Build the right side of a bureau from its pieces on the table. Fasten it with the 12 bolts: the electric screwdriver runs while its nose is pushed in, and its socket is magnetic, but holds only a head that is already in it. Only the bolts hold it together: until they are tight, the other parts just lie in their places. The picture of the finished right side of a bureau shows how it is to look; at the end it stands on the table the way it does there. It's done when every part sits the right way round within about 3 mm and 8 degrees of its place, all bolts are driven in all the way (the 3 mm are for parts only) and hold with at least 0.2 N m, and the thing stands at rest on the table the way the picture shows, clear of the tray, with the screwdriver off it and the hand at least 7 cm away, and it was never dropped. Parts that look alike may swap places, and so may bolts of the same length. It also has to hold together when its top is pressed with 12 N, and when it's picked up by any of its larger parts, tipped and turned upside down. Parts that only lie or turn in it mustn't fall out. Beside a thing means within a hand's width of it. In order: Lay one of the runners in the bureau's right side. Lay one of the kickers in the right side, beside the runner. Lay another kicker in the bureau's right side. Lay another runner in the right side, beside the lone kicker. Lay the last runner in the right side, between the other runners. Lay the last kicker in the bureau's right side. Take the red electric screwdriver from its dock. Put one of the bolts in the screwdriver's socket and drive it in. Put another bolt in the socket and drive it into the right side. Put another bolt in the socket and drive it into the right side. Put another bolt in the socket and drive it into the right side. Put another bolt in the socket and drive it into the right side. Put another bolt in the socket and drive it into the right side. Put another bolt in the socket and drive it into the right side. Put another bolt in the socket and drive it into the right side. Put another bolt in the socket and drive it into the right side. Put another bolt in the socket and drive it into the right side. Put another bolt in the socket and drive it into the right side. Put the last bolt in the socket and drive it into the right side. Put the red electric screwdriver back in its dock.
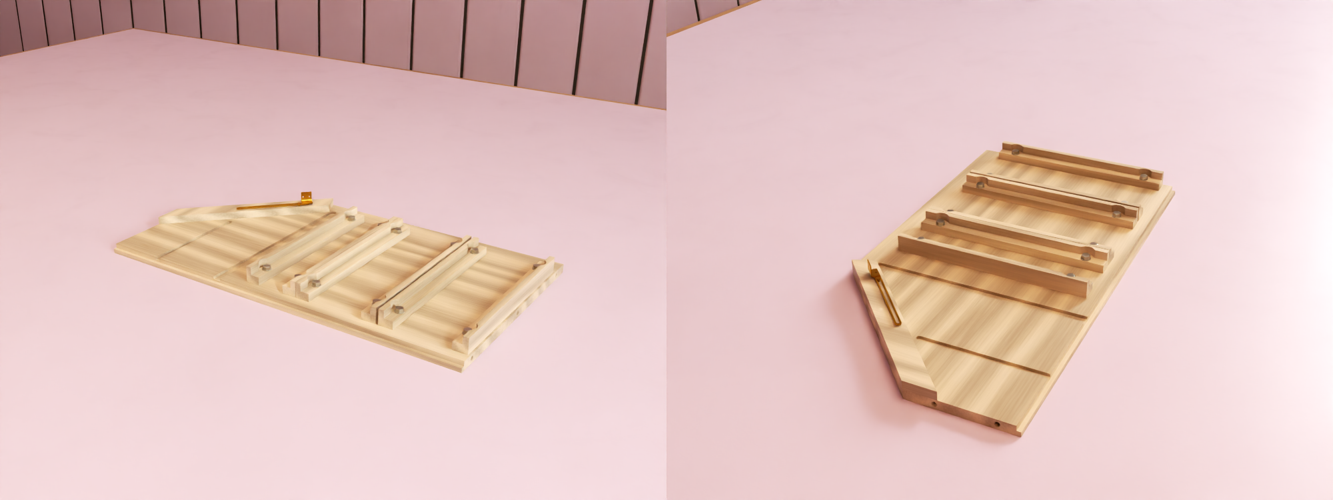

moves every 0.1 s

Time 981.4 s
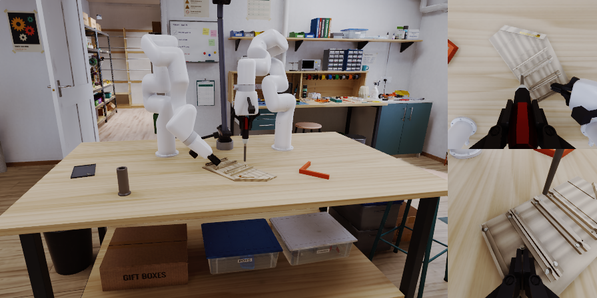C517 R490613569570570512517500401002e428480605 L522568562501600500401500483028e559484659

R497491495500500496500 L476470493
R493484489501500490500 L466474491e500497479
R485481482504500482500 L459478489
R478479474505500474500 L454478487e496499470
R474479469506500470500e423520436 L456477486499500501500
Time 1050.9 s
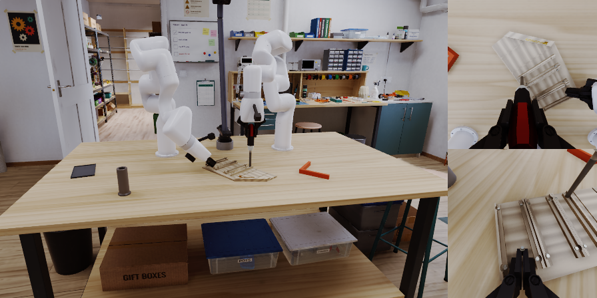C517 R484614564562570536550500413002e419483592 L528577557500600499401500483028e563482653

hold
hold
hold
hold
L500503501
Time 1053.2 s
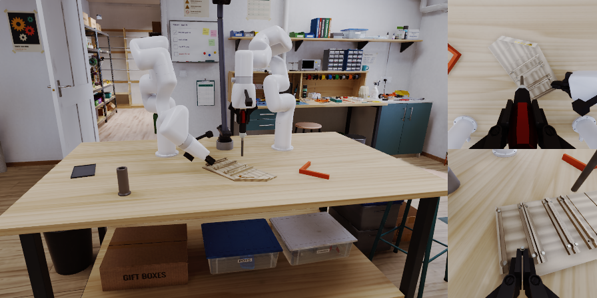C517 R483610561566565537549500413002e419483593 L516560555500600499401500483028e563482652

R488479480513500478500e463518466 L451479493e504497468
R485479475516500474500 L450479493499500500500
R483478473517499472500 L450478493
R486481477515499475500e456540462 L450481495
R492485484512500480500 L453484494
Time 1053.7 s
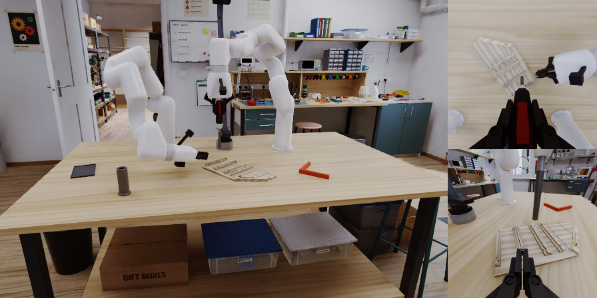C517 R476599549585520548549500413002e397497575 L490549552500600498401500483028e552486642

R501490493508500487500 L462489494
R504495498504500494500 L472497496
R505497501 L484502497
R503498501500500499500 L493504498499500501500
L497503499
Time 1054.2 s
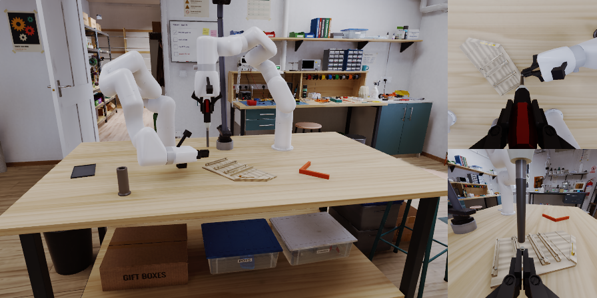C517 R478597549586510549549500413002e393503571 L480549550500600498401500483028e542492638

hold
hold
hold
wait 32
L500500500
L500502499
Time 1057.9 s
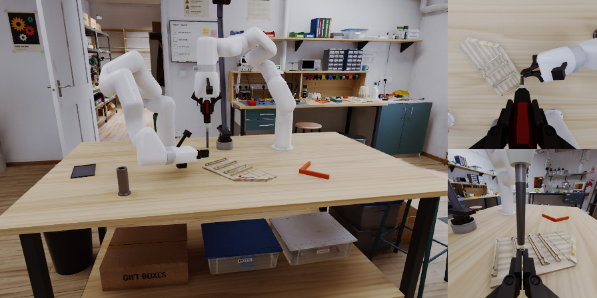C517 R478597549586510549549500413002e393503571 L480550550500600498401499483028e542492639

L500503499
L500503499
L500502499
L501502500
L501501500
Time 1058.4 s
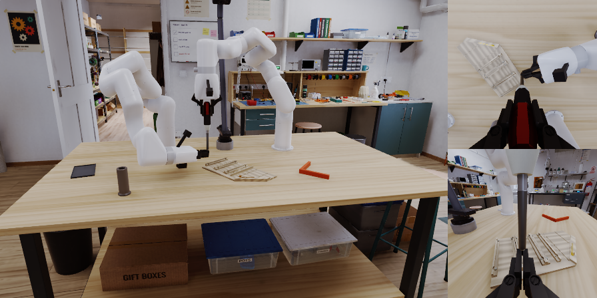C517 R478597549586510549549500413002e393503571 L480551550500600498401499483028e541493639

L500500499
L500499499
L501500501
hold
L500500502
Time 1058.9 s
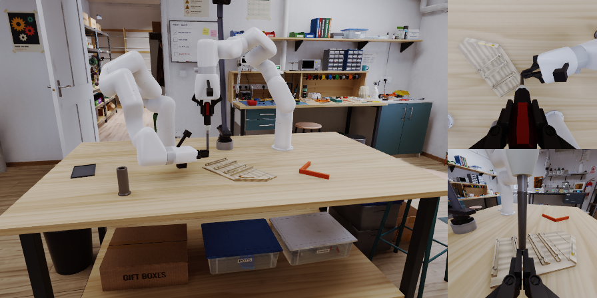C517 R478597549586510549549500413002e393503571 L480552550499600497401499483028e542492639

L498500501
L498500499
hold
hold
L500502500
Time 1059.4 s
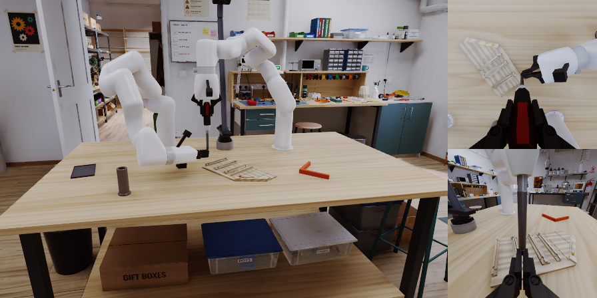C517 R478597549587510549549500413002e393503571 L480552550500600498401500483028e541493638

L500504500
L501505500
L501505501
L500505501
hold
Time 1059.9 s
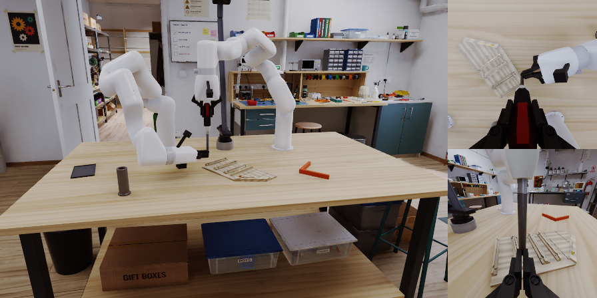C517 R478597549586511549549500413002e393503571 L480553550500600498401499483028e541493639

L500501500
L500498500
L500497500
hold
hold
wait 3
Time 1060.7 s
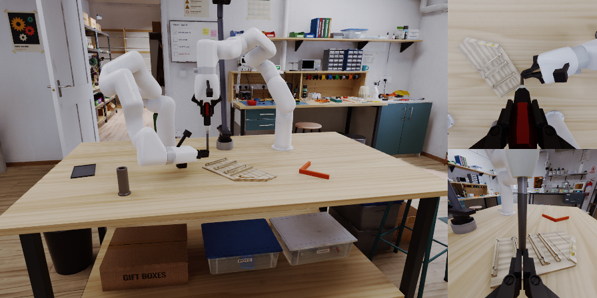C517 R478597549586510549549500413002e393503571 L480552550500600498401499483028e541493639

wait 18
R500500500500500500514
R500500500500500500503
hold
hold
R499500499
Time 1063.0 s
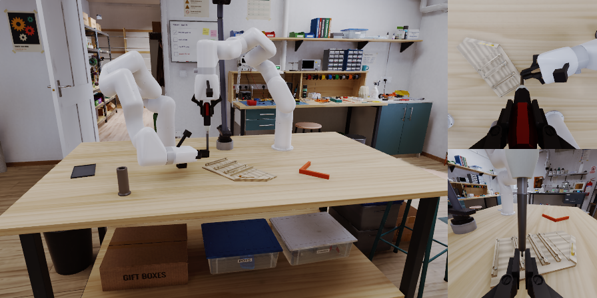C517 R478597549586510549549500413008e393503571 L480552550500600498401499483028e541493639

R495500497
R490501494500500501500e500499501 L501500500
R489503496497500505500 L507502498
R493504502494500510500 L515505495
R502507511490500518500 L528510490
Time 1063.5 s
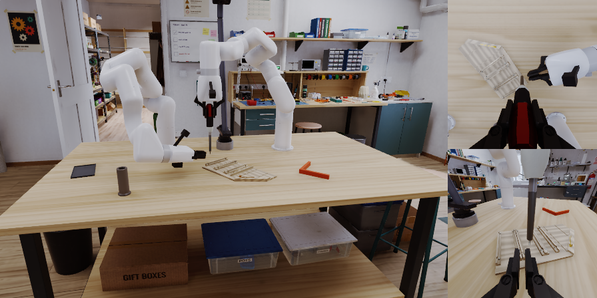C517 R474598548585521548549501413008e394500574 L484554549500600497401499484028e542492639

R510511520486500525500e547456542 L539515487e517489500
R516512526483499528500 L546519482
R514512526484500528500 L544520481
R511510520487500523500 L535521486
R508508515491500516500 L527520489
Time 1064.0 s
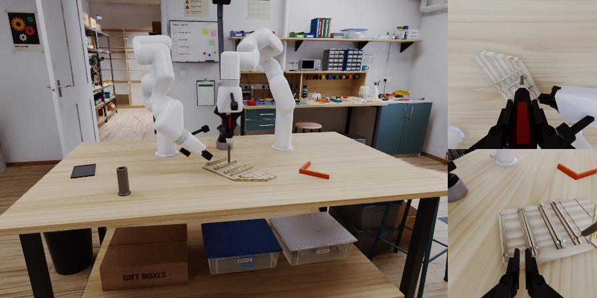C517 R480604559564567537549501413008e421481599 L505565540500600498401499484028e548488638

R503504507495501508500 L515517494
L506511497
R500500499 L501505500
L500501500
hold
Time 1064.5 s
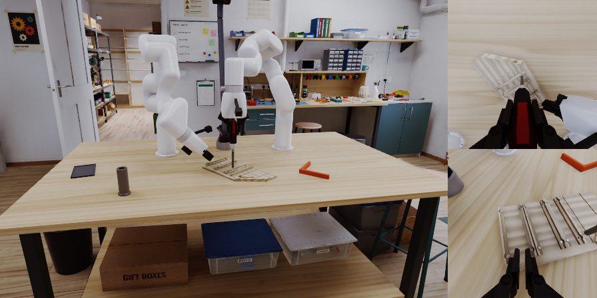C517 R481604560562571535549500413008e426480605 L508569539500600498401499483028e548488638

hold
hold
hold
hold
hold
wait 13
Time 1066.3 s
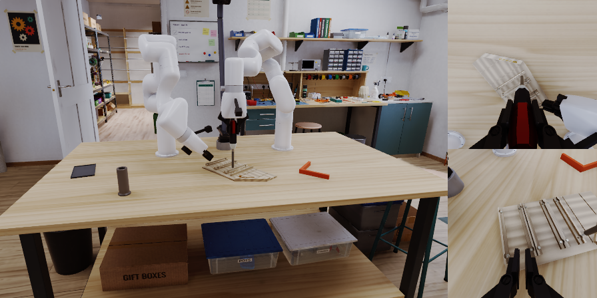C517 R481604560562571535549500413008e426480605 L508569539500600498401499483028e548488638

hold
hold
hold
hold
hold
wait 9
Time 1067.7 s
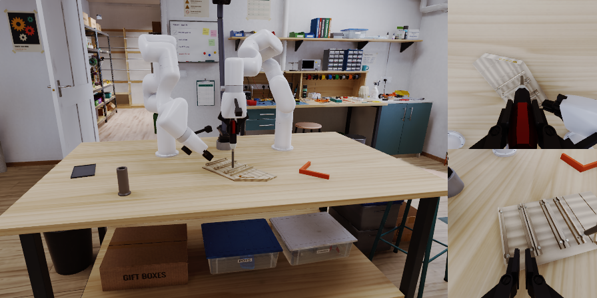C517 R481604560562571535549500413008e426480605 L508569539500600498401499483028e548488638

hold
hold
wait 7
L500501500
L500503499
L500505499
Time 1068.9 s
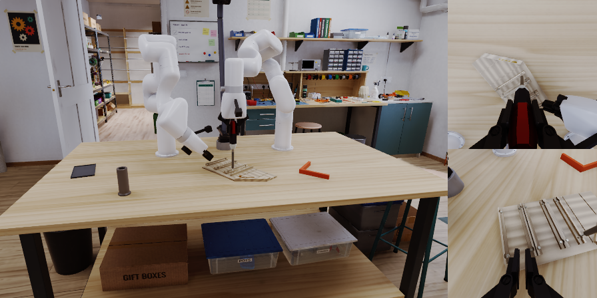C517 R481604560562571535549500413008e426480605 L508570539500600498401499483028e548489637

L500504498
L500504499
L500503500
L500502500
L500502500
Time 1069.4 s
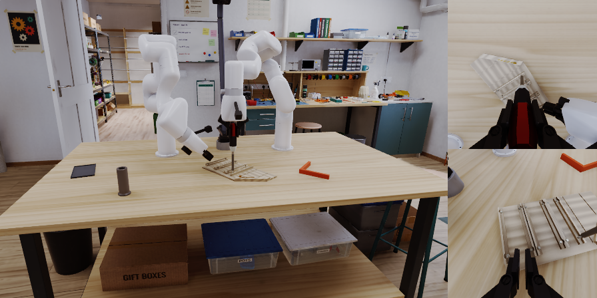C517 R481604560562571535549500413008e426480605 L507572538500600498401499484028e547489637

hold
L500501500
hold
L501499500
hold
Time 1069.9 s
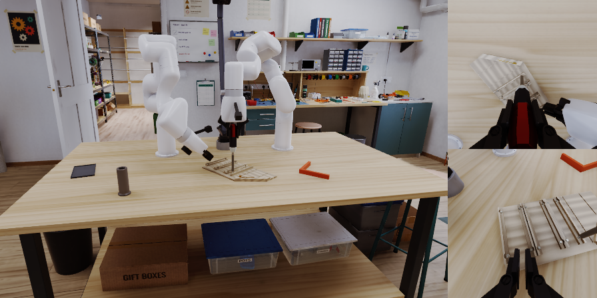C517 R481604560562571535549500413008e426480605 L508573538500600498401499484028e546489637

L501499501
L499500501
hold
L499500499
L500499498
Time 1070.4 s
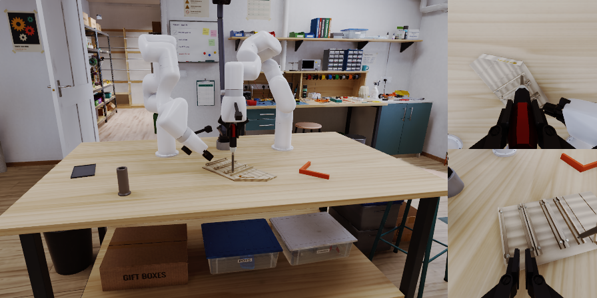C517 R481604560562571535549500413008e426480605 L508573538500600497401499483028e546489637

L501499499
L502499500
L501500502
L499500502
L498500500
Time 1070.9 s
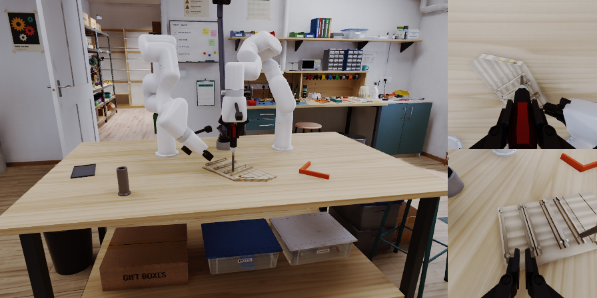C517 R481604560562571535549500413008e426480605 L508573539499600497401499483028e547489637

L499500499
hold
hold
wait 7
R500501500 L500500500
R500504500 L500502500
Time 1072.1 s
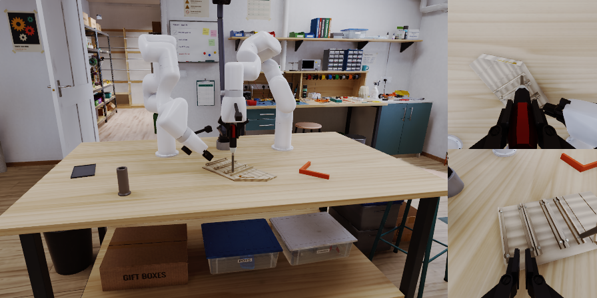C517 R481604560562571535549500413008e425480604 L507573538500600498401499483028e546490637

R500509501 L500504500e501500498
R500515501 L500505500
R501518501 L500504500
R501516501e489506479 L499505501
R500512500 L499507501
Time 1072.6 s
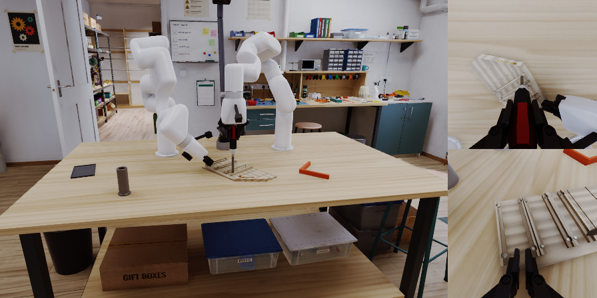C517 R481612561562570535549500413008e419483594 L508575538500600498401499483028e546490636

R500508500 L500506501
R500505499 L500506501
R501503500
L500505501
hold
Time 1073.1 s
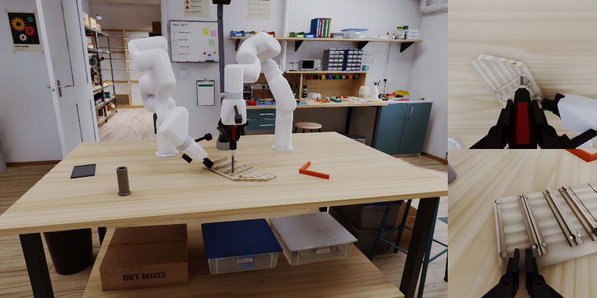C517 R481613561562570535549500413008e418484591 L507575538500600498401500483028e546490636

hold
hold
hold
L500505501
hold
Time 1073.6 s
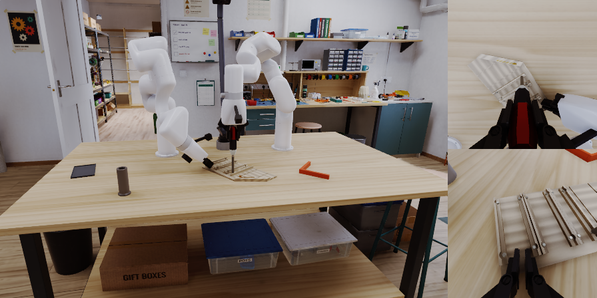C517 R481613561562570535549500413008e418484591 L508576538500600498401500483028e546490636

hold
hold
hold
L500505501
hold
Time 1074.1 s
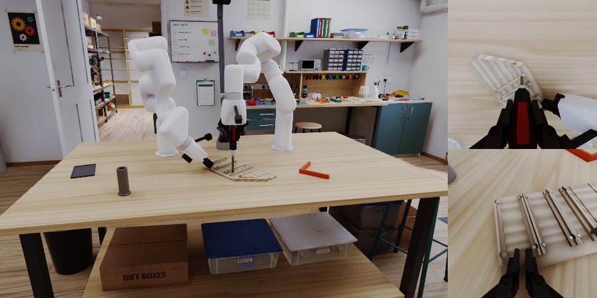C517 R481613561562570535549500413008e418484591 L508576538500600498401500483028e546490636

hold
hold
L500505501
hold
hold
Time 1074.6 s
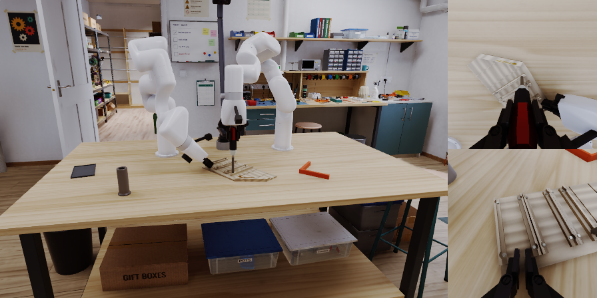C517 R481613561562570535549500413008e418484591 L508576538500600498401500483028e545490636

L500505501
L500506501
hold
hold
hold
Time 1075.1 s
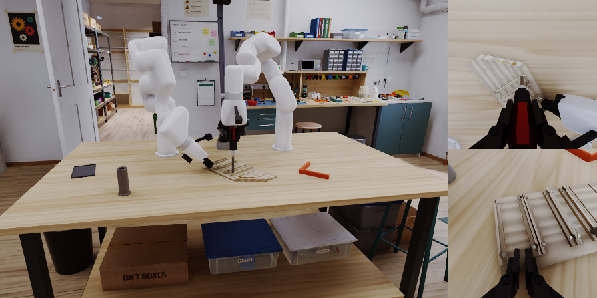C517 R481613561562570535549500413008e418484591 L508576538500600498401500483028e545490636

hold
hold
L500505501
hold
hold
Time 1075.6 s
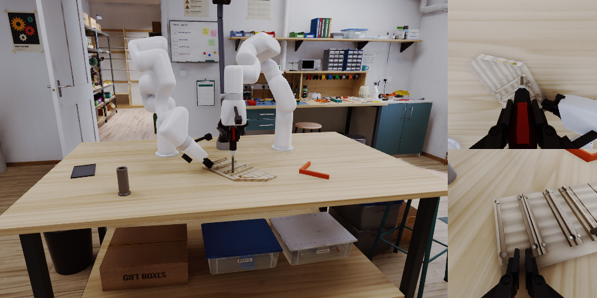C517 R481613561562570535549500413008e418484591 L507576538500600498401500483028e545490636

L500505501
hold
hold
L500505501
hold
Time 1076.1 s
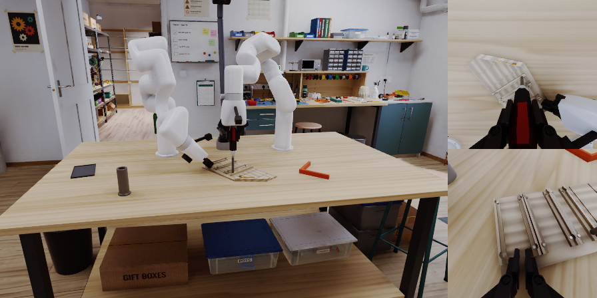C517 R481613561562570535549500413008e418484591 L507576538500600498401500483028e545490636

hold
hold
hold
hold
hold
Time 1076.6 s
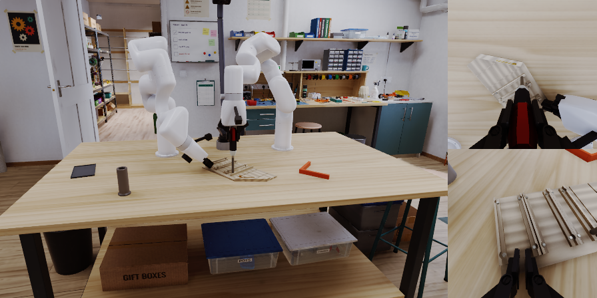C517 R481613561562570535549500413008e418484591 L507577538500600498401500483028e545490636

hold
hold
L500503500
L500502500
L500500500
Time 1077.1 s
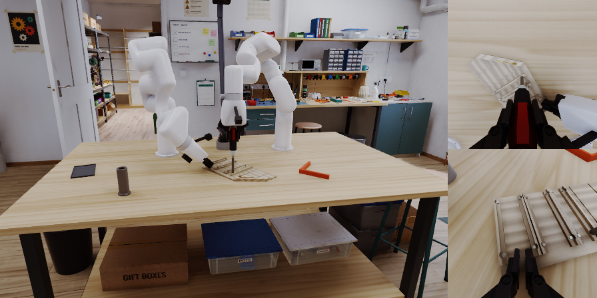C517 R481613561562570535549500413008e418484591 L508576538500600498401500483028e545490636

L500499500
hold
hold
hold
hold
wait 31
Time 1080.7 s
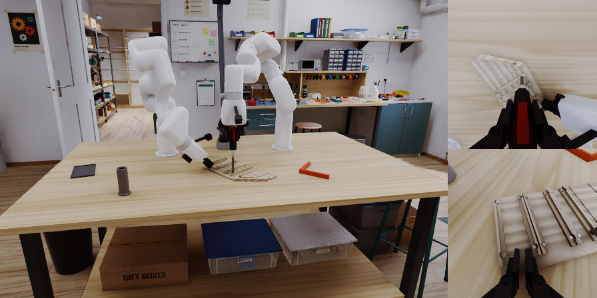C517 R481613561562570535549500413008e418484591 L508576538500600498401500483028e545490636

hold
hold
hold
hold
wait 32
L500500500
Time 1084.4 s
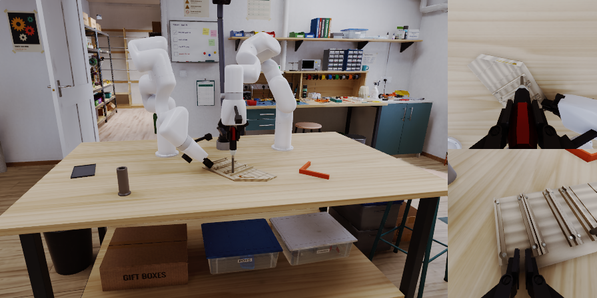C517 R481613561562570535549500413008e418484591 L508576538500600498401500483028e545490636

L499499500
L499495501
L499487501
L500478500500499500500
R501500500 L502474500501494500500
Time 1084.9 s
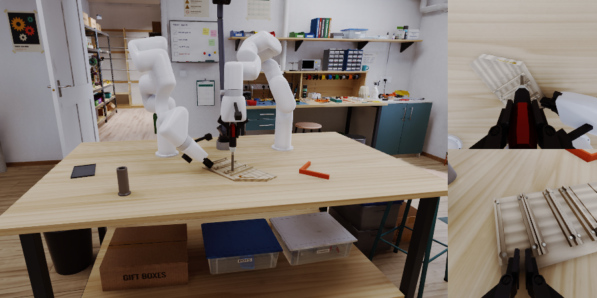C517 R481613561562570535549500413008e418484591 L507571538500600497401499483028e547489637

R501494499500500500540 L502475502501488500500
R502483497500502497540 L502478504500480500500e505497504
R503472493501505493540 L504483505500474500500
R505464491503507487540 L506487505501470500500
R508457487505509483539 L506488506501468501500
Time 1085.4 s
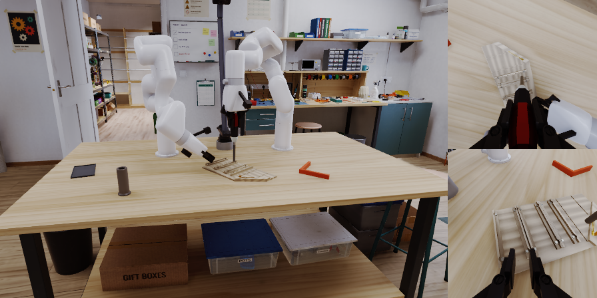C517 R483603558570563532543497410026e422481601 L509561540500600498415499447028e549488640

R509452484506510480500 L505489507500467500500
R510450482507510478500 L506490507500467500500
R509450483508510477500 L505490507501468500500
R509448483508509477500 L506490506501467500500
R509449484508508477500 L505490507500467500500
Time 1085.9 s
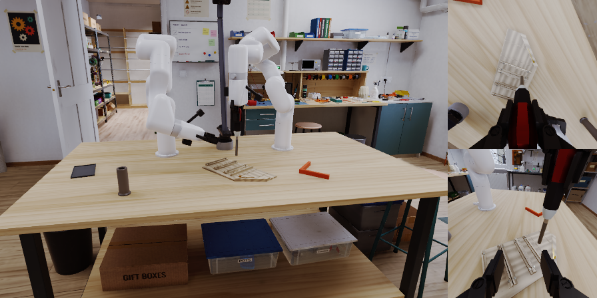C517 R488578550593530523525496403056e425480606 L512556544501600499460500408028e545490646

R510453485508507478500 L505490507500468499500
R512463489507505482500 L505490506500470499500
R514473493505503486500 L504490505500473500500
R513484497503501491500 L504492504500479500500
R510494500502501496500 L503496502501487500500
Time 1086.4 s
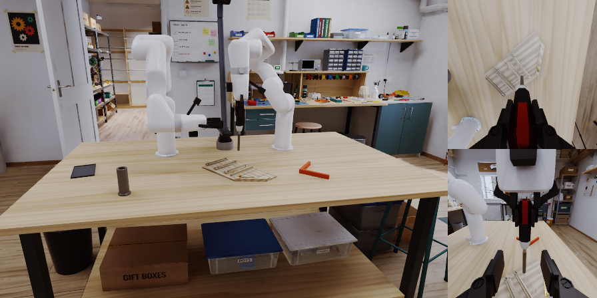C517 R494561545599501517517500401056e421480603 L515552547502600499511499401028e541493650

R506498501
hold
L500499501500500500500
hold
L500499500
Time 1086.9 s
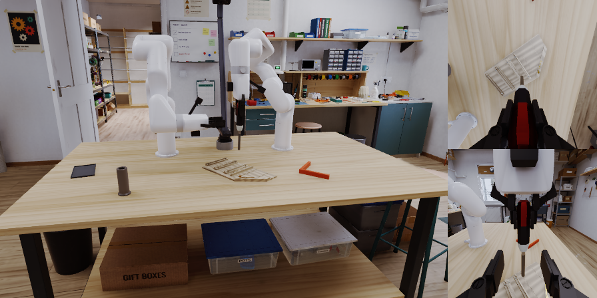C517 R495560545599500516516501401056e422480603 L515551547502600500517500401028e540493650

hold
hold
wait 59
R501500500
R505500501
R510500502500502500500
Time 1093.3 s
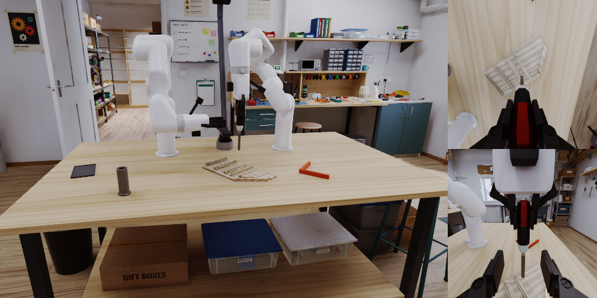C517 R497560545599500516516501401056e422480603 L515551547502600500516500401028e540493650

R518500503500504500500
R525500504500505500500
R529500505500505500500
R529500504500504500500
R526500504500503500500
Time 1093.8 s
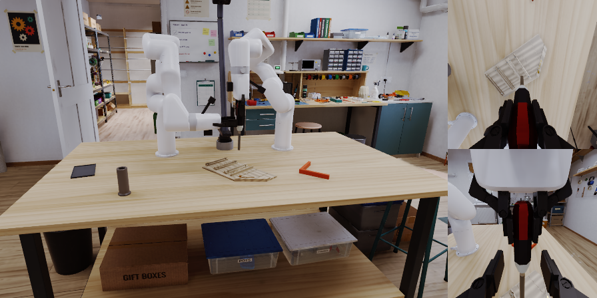C517 R510560547600500509509501400056e429480608 L515551547502600500516500401028e540493650

R523500502
R517500502
R510500500
R505500501
hold
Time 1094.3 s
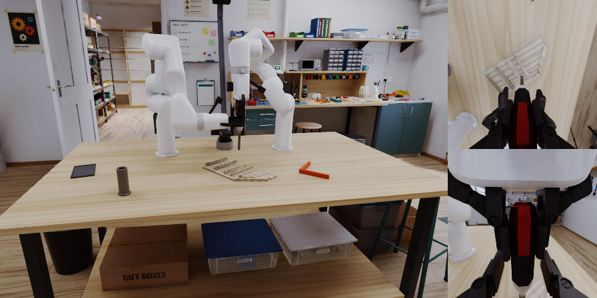C517 R517560548600500508508500400056e429480608 L515551547502600500516500401028e540493650

hold
R499500499500500500460
R500500499500500500460
R500500499500500500460
R500500500500500500460
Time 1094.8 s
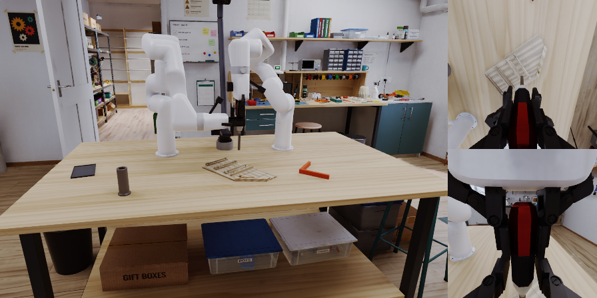C517 R517560548600500508508500400035e429480607 L515551547502600500516500401028e540493650

R500500500500500500460
hold
hold
hold
hold
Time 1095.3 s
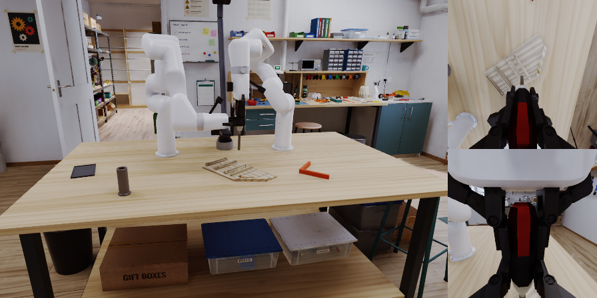C517 R517560548600500508508501400029e429480607 L515551547502600500516500401028e540493651

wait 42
L500500500500500500522
hold
hold
hold
hold
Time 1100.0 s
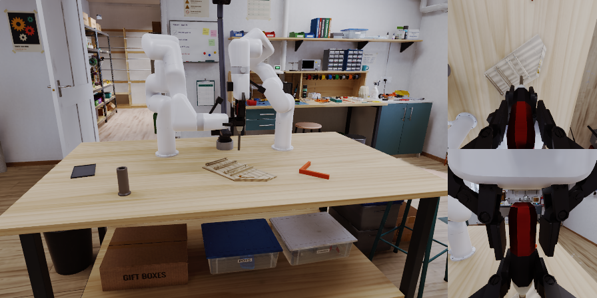C517 R517560548600500508508501400029e429480607 L515551547502600500516500401049e540493650

hold
hold
L500500500
L500498500
L500495500
L500488500
